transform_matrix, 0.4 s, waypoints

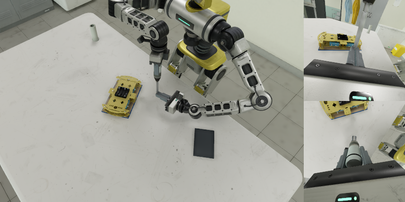R 347 81 1034, 1 0 -100, -84 -55 -1, 35. L 347 89 854, 25 -96 -9, -97 -25 0, 2. Base. Camera 858 651 1822, -38 -46 -80, -76 65 -1
right matrix: 0.547 -0.837 0.009 0.347 -0.837 -0.547 0.001 0.081 0.004 -0.008 -1.000 1.034; gripper: 0.035
left matrix: 0.019 -0.967 0.253 0.347 -0.087 -0.254 -0.963 0.089 0.996 -0.004 -0.089 0.854; gripper: 0.002
base: 0.000 0.000 0.000

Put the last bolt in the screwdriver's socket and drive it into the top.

right matrix: 0.547 -0.837 0.010 0.349 -0.837 -0.547 -0.001 0.079 0.006 -0.007 -1.000 1.043; gripper: 0.025
left matrix: 0.023 -0.967 0.253 0.347 -0.088 -0.254 -0.963 0.089 0.996 0.000 -0.091 0.854; gripper: 0.004
